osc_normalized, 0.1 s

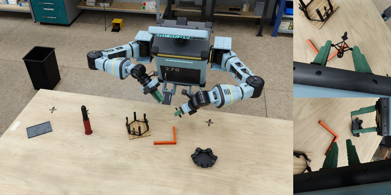R 437 -68 984, 24 66 -71, 24 67 71, 20. L 466 50 933, -25 -58 -78, -80 57 -17, 47. Base. Camera 1745 185 2098, -75 -19 -64, -23 97 -3

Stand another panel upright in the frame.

[0.000, 0.000, 0.000, 0.000, 0.000, 0.000, 0.64, -0.021, -0.114, 0.030, -0.006, 0.087, 0.105, 0.23, 0.000, 0.000, 0.000]
